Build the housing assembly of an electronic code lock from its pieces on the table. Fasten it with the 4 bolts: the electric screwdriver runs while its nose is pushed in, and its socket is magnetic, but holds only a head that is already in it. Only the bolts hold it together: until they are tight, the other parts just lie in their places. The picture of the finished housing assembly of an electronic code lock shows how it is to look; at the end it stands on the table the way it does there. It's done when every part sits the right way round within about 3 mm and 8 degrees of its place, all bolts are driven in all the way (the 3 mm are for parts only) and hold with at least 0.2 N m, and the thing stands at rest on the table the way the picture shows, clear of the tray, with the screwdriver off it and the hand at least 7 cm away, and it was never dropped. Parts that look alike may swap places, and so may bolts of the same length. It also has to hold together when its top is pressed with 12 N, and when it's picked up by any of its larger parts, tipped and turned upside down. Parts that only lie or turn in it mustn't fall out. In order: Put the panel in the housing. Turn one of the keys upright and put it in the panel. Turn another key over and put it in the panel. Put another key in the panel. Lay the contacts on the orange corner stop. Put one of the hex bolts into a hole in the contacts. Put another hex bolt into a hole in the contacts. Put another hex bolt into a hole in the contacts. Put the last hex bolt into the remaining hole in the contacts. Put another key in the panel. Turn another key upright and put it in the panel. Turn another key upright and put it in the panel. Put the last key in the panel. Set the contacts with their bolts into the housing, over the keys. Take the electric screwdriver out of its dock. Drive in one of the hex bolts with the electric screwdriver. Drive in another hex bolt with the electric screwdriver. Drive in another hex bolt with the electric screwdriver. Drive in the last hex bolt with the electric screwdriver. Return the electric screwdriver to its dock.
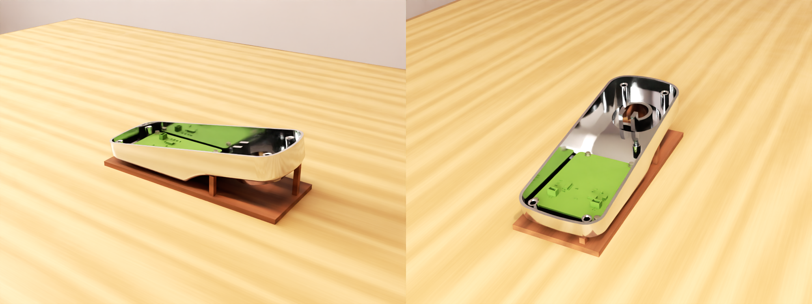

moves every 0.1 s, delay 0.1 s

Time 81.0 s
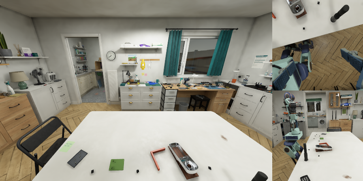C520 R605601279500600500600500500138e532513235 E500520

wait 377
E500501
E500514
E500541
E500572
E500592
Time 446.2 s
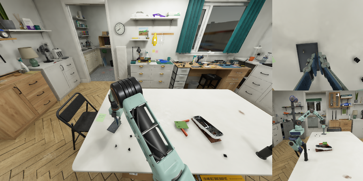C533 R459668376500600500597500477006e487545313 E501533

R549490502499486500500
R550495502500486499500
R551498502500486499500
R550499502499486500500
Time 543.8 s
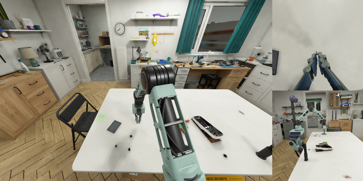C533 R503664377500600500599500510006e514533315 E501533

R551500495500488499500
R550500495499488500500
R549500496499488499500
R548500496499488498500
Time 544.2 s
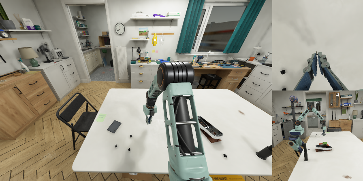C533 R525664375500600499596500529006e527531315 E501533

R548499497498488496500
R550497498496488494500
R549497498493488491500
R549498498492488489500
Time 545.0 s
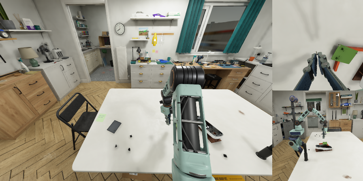C533 R568662372523596486577491563006e538536319 E501533

R549500498488489488500
R549500498488489489500
R550502498487488489500
R549505498487489490500
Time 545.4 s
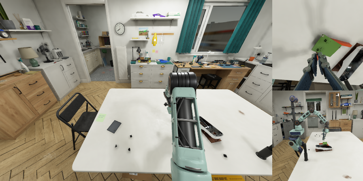C533 R589662371541588475564492576006e540544325 E501533

R541508499489491491500
R532509499491493493500
R520508499495496495500
R509506499498498498500
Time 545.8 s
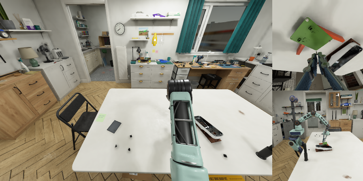C533 R607665371555576467552500585006e542555332 E501533

R503503500
hold
hold
hold
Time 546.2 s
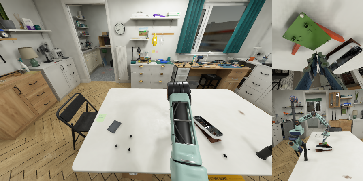C533 R609667370557575466551500586006e543558333 E501533

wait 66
R500502500
R500506499
R500508499
R500506499
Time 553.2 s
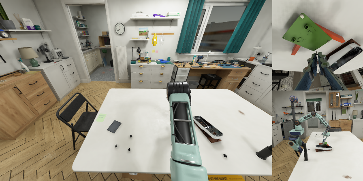C533 R609668370557575466551500586006e543558333 E501533

hold
R500500500
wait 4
R500501500
R501502500
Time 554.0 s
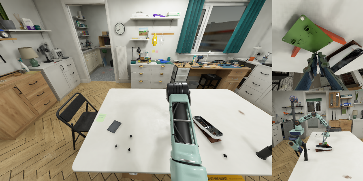C533 R609669370557575466551500586006e543559333 E501533

hold
hold
R501500499
R501500499500500499500
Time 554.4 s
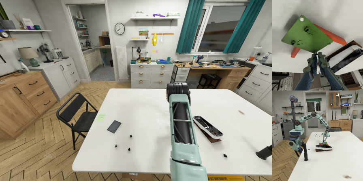C533 R610670370557575466551500586006e543559334 E501533

R500500500497500495500
R498500502495500491500
R497501503493500488500
R497501502492500486500
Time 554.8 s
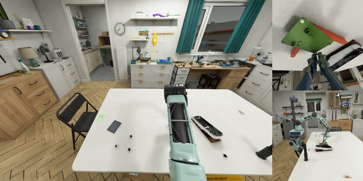C533 R610670370562569463551500586006e540563336 E501533

R497502501492499485500
R497501501492499486500
R496502502492500487500
R497502502493500487500
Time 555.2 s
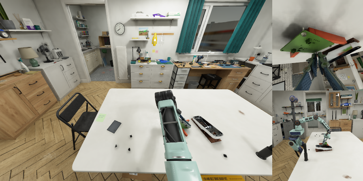C533 R608670371574551457550500586006e532576340 E501533

R497502501494500488500
R498501501495500491500
R499501501497500495500
hold
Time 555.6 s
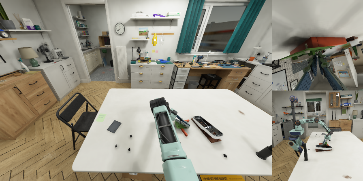C533 R607671372581534452551500586006e528590342 E501533

hold
hold
hold
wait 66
R500500500500500500507
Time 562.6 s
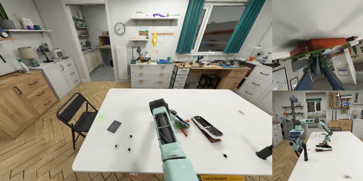C533 R607671372582532452551500586006e528591342 E501533

hold
hold
hold
hold
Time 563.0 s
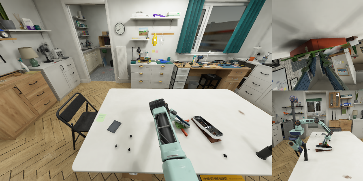C533 R607671372582532452551500586014e528591342 E501533

R499499500
R499498500
R499496501
R498494501499500500512
R498493501
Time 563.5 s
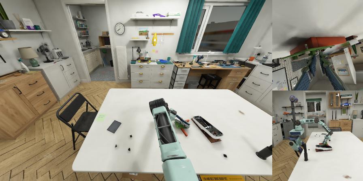C533 R606670372582532452551500586014e527591342 E501533

R498493501
R499495501
R500497501
hold
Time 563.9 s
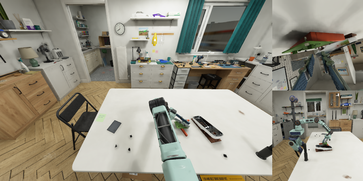C533 R606667372582532452551500586025e527589342 E501533

R500499500
hold
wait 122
R498498500500499501500
R494495499500498504500
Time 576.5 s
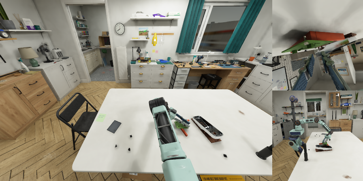C533 R606667372582532452551500586026e527589342 E501533

R483493499499497511500
R472492499497494519500
R462494499496491525500
R455496498496489530500
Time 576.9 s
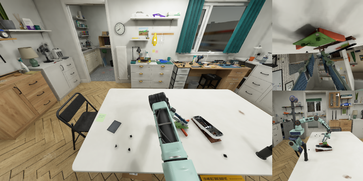C533 R599664372579543456545510589025e525576340 E501533

R453497498496487531500
R452497499497484532500
R452498498499483531500
R453498498500482530500
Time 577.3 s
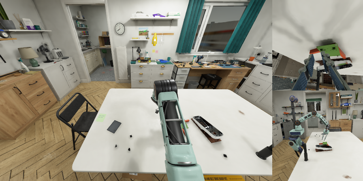C533 R579663372560573467517529594026e528552331 E501533

R452498497502480529500
R453499498503479528500
R453500497505479527500
R453501497506478525500
